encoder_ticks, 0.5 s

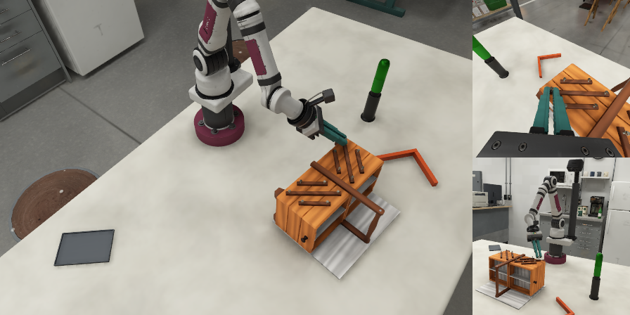R joints 15 18 131 76 46 41, 412 46 179, 54 50 -68, 61 -79 -10, 6. Camera 645 -603 921, -44 45 -78, 77 64 -6
2223,2251,3536,2916,2567,2518,6

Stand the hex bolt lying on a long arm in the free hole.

2223,2254,3539,2926,2566,2505,5
